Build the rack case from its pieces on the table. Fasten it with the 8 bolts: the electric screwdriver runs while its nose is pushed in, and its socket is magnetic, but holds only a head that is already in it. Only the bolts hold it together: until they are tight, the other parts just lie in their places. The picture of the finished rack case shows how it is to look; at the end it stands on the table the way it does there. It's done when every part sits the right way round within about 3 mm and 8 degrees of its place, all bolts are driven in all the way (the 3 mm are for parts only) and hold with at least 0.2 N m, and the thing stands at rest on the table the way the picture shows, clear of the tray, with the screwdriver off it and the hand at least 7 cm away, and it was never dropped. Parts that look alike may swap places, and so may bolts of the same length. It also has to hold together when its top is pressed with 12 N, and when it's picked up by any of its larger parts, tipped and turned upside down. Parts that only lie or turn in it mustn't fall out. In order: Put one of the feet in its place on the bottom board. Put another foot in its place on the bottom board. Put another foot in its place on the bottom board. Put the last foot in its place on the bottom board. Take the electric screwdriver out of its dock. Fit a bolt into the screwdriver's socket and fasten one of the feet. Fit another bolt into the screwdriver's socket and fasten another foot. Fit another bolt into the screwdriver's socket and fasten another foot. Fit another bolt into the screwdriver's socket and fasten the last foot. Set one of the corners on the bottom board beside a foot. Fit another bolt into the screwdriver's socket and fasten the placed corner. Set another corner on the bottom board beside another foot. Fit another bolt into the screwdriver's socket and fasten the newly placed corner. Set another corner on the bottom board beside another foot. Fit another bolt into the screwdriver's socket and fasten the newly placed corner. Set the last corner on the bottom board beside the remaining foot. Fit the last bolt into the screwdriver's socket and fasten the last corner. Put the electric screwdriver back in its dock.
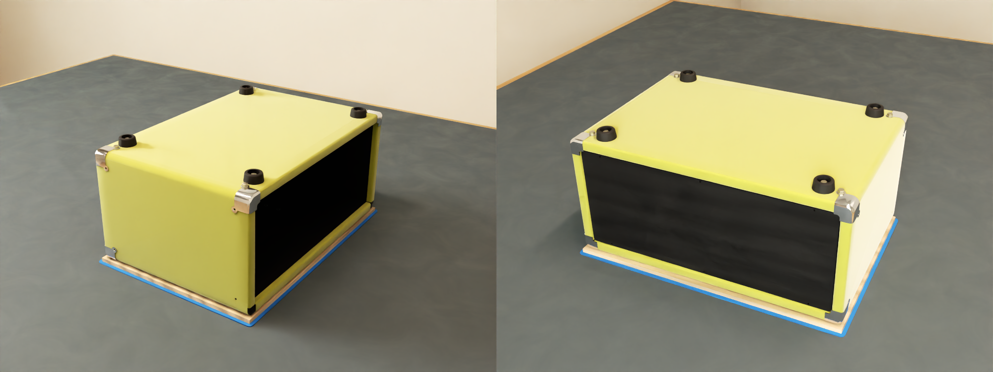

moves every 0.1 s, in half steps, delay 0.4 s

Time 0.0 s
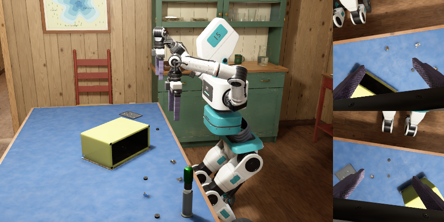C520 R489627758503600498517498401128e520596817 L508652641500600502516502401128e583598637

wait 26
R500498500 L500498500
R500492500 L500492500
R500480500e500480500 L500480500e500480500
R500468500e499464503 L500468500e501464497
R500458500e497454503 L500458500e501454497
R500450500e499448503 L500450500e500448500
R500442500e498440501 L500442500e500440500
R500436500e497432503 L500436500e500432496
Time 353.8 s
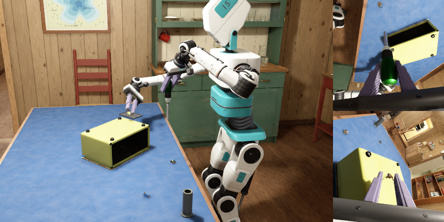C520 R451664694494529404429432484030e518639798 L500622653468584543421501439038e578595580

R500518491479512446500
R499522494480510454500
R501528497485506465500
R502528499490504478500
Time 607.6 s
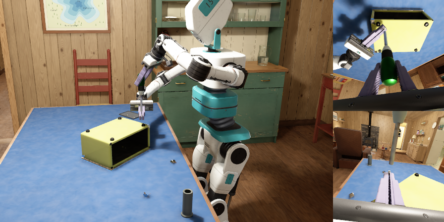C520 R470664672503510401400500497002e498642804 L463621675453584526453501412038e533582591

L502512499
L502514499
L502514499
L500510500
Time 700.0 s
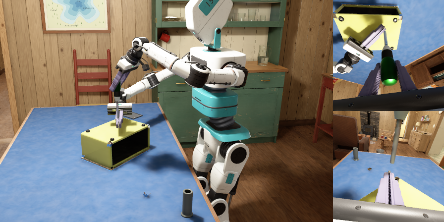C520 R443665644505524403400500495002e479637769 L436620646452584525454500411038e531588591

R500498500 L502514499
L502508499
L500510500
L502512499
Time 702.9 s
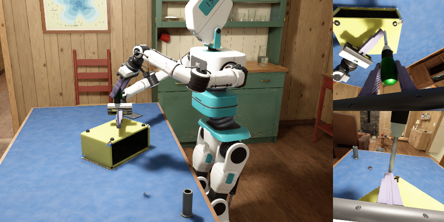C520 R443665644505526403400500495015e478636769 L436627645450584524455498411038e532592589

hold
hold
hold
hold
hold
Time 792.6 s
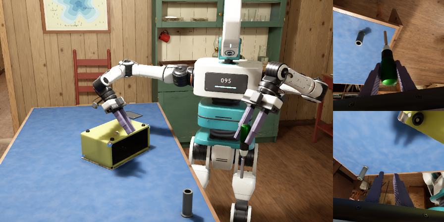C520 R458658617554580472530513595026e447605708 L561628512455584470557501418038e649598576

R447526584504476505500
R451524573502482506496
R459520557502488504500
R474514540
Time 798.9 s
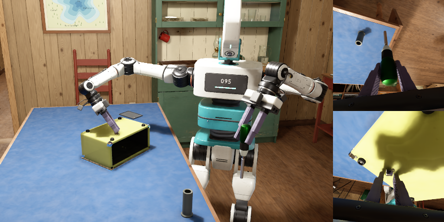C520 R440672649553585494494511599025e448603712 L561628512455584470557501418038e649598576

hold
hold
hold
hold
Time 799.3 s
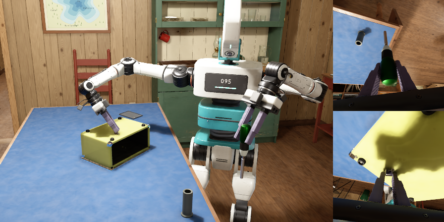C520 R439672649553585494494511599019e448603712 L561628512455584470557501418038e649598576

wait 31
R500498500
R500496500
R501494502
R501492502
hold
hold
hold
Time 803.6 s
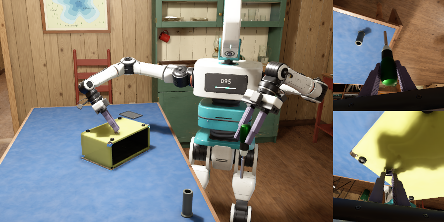C520 R439671649553585494494511599018e448603712 L561628512455584470557501418038e649598576

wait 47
R500494500
R500490500
R498484501502502499500
R494478501504506500500
R489478500510514502500
R483480501516522502500
R475488502521530504500
R470494500526538504500
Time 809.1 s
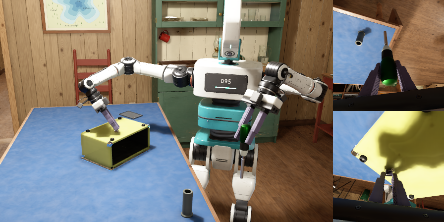C520 R439668649553585495495510599018e448602712 L561628512455584470557501418038e649598576

R467498499528542505500
R467500499528542505500
R468500501527542506500
R466500502525542507500
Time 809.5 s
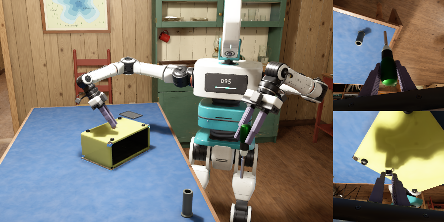C520 R434665649550586496514496599018e448603711 L561628512455584470557501418038e649598576

R466500502525544507500
R465500500525544507500
R467502499525544507500
R468502501526544509500
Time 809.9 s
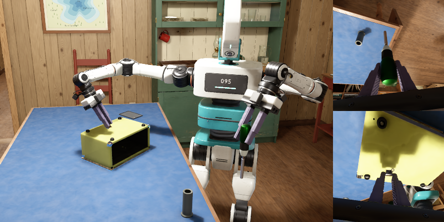C520 R427665649546589499546478586018e447604708 L561628512455584470557501418038e649598576

R466500502524544509500
R466500502521546508500
R465502500521546508500
R466504502521546508500
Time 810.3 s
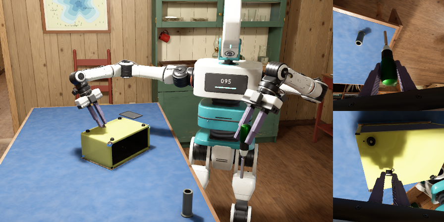C520 R419665648541591501572467560018e445607704 L561628512455584470557501418038e649598576

R468504501519546509500
R467502499519546509500e497502482
R465504500517546510500
R466506502517546510500
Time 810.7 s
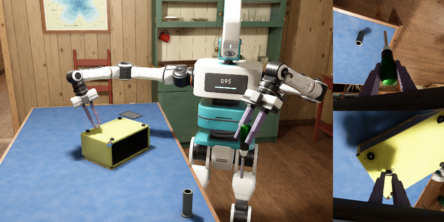C520 R411665649536593503590464525018e444609700 L561628512455584470557501418038e649598576

R466506502517548510500
R465504500516548511500
R463504501514544512500
R461506500513540510500
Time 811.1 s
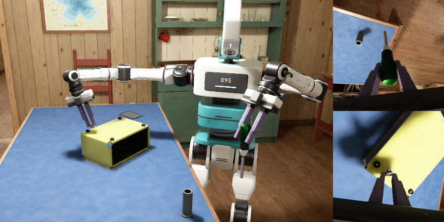C520 R403666649531595504594470487018e443610695 L561628512455584470557501418038e649598576

R461514501510534509500
R465520500508526508500
R474522500504516505500
R485522500503508503500
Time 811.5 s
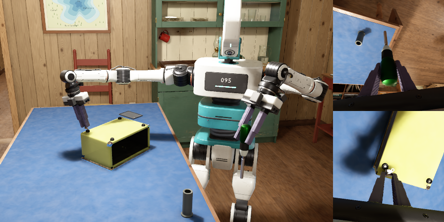C520 R395667650526597505585480452018e443613688 L561628512455584470557501418038e649598576

R491518500
R496512500
R500506500
hold
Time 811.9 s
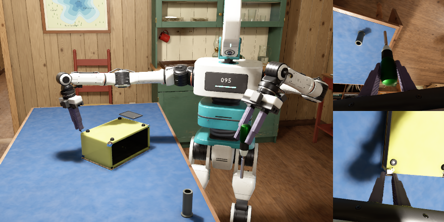C520 R388672650523597506576485437018e443614682 L561628512455584470557501418038e649598576

hold
hold
hold
hold
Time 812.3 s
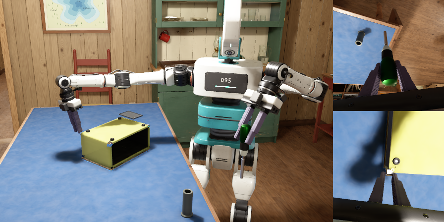C520 R388674650523597506576487436018e443615681 L561628512455584470557501418038e649598576

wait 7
R500502500
R503506501
R506508499498502501500
R506508499
R507508501
R507510501
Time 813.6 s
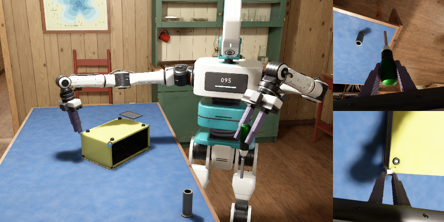C520 R388675650523597506576487436018e443615682 L561628512455584470557501418038e649598576

R504508500
R502504499501502502500
hold
R500500500500500500500
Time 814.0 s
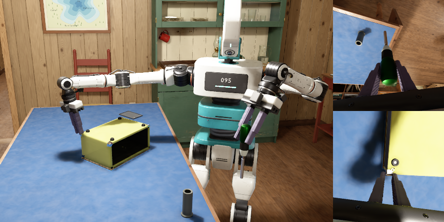C520 R390677650522597506575486436018e443615686 L561628512455584470557501418038e649598576

hold
hold
hold
hold
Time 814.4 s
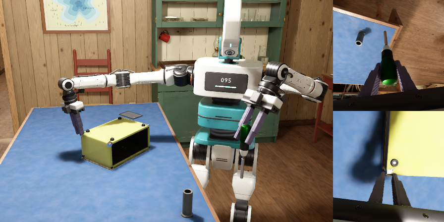C520 R390677650522597506575487435018e443615686 L561628512455584470557501418038e649598576

hold
R501500502500500500514
hold
R500500500500500500510
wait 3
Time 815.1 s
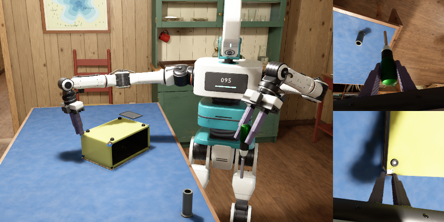C520 R390677650522597506575487435018e443615687 L561628512455584470557501418038e649598576

hold
hold
hold
hold
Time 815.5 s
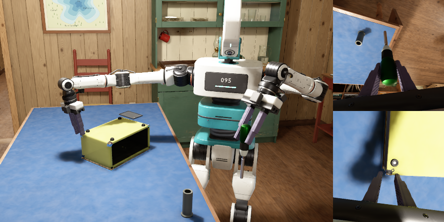C520 R390677650522597506575487435032e443615686 L561628512455584470557501418038e649598576

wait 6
R498498501
R498496501500504500500
R497494497502514504500
R494492496501524508500
R491494493503538512500
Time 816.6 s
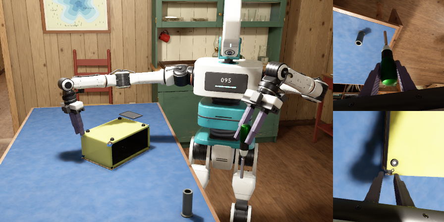C520 R390677650522597506575487435028e443615686 L561628512455584470557501418038e649598576

R488496492502550514500
R489498490502554514500
R489498490500554515500
R490500491499548513500
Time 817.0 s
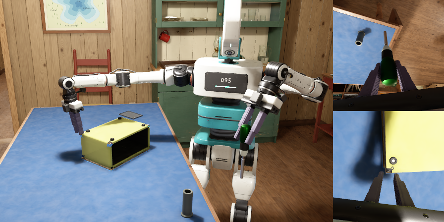C520 R388676649517598504562492422028e443615689 L561628512455584470557501418038e649598576

R491504495498540510500
R496512495498526505500
R499516498499514503500
R500516500
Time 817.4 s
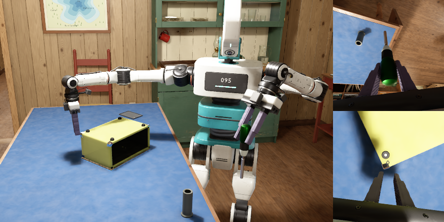C520 R386675648506600500528498404028e443612694 L561628512455584470557501418038e649598576

R501512502
hold
hold
hold
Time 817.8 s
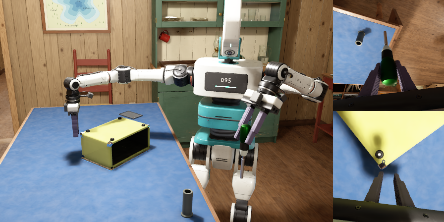C520 R386678647503600498515498401028e444612696 L561628512455584470557501418038e649598576

R500500500
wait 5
R502500499
R504500500
R505500502
R504500500
R504500500
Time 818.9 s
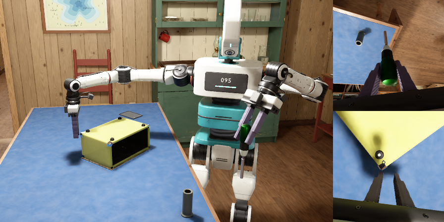C520 R386679647503600498515498401028e444612696 L561628512455584470557501418038e649598576

R504500500
R504500500
R506502498
R507502497
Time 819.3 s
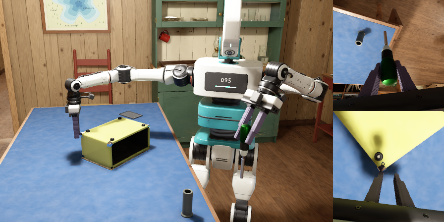C520 R387679647503600498515498401028e444611697 L561628512455584470557501418038e649598576

hold
hold
hold
hold
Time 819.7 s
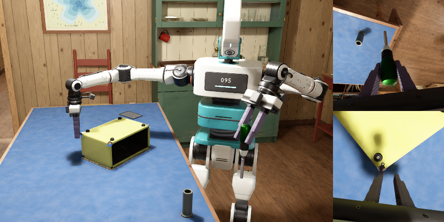C520 R388679647503600498515498401028e444610698 L561628512455584470557501418038e649598576

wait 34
R503502501
R498500501
R496500500500498500500
R494500496500494500500
R497500493500486500500
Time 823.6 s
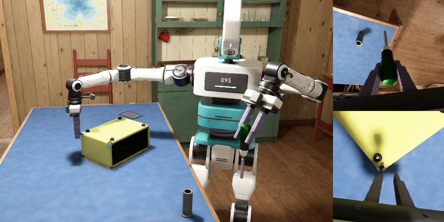C520 R388679647503600498515498401028e444610698 L561628512455584470557501418038e649598576

R505500491500470500500
R512500493500458500500
R518498492500452500500
R518498492500452500500
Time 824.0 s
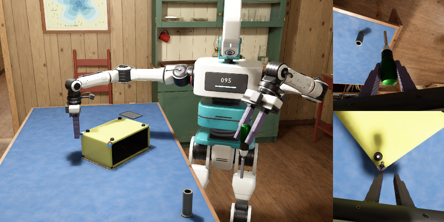C520 R387679646503600498519498402028e444612696 L561628512455584470557501418038e649598576

R517500493500456500500
R515502495500464500500
R511500500500480500500
R506500504
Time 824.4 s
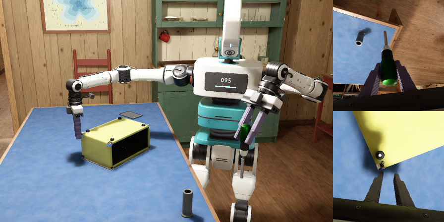C520 R390679644504600499549498413028e444611697 L561628512455584470557501418038e649598576

hold
R501500502500500500500
hold
R500500500
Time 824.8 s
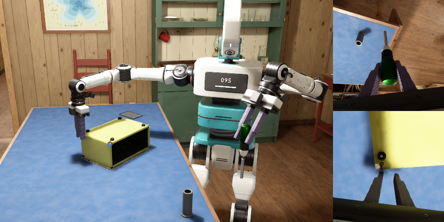C520 R392679643503600500567498426028e444609699 L561628512455584470557501418038e649598576

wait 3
R501500502
R503500503
R504500505
R504500505
R504500505
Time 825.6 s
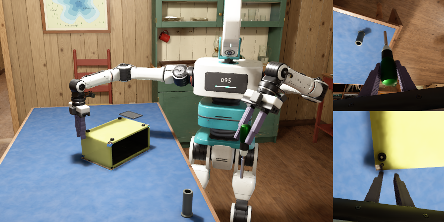C520 R393679643503600500567498425028e444609699 L561628512455584470557501418038e649598576

hold
hold
hold
hold
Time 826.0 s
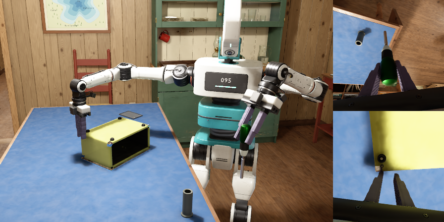C520 R393679644503600500567498425028e444608700 L561628512455584470557501418038e649598576

hold
hold
hold
hold
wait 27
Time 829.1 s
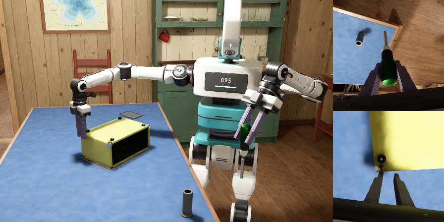C520 R393679644503600500567498426028e444608701 L561628512455584470557501418038e649598576

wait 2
R499500498
R498498496
R495488493
R493476494
R496460495
R498448496
R497444499
R498450501
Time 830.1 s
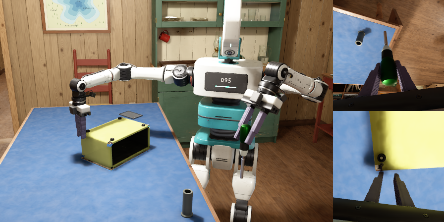C520 R393677643503600500567498426028e444609699 L561628512455584470557501418038e649598576

R500462500
R500476500
R500488500
hold
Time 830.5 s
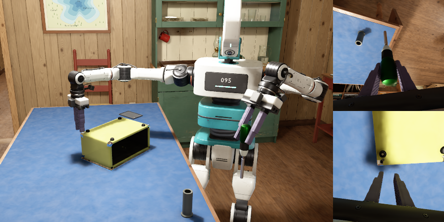C520 R392666642503600500567498425028e444609697 L561628512455584470557501418038e649598576

hold
hold
hold
B500500499
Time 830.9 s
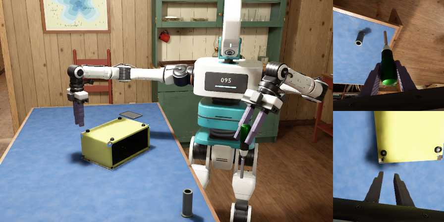C520 R392661642503600500567498425028e444610696 L561628512455584470557501418038e649598576

R498500505 L494498502 B500500494
R496500521500504500500 L482498503500504500500 B500500484
R491502541500506500500 L463498505500506500500 B500500473
R491500554500508500500 L452498510500508500500 B500500463
R493500560499510498500 L448496511497508499500 B500500453
R498500560497508499500e517474539 L451496513498508501500 B500500445
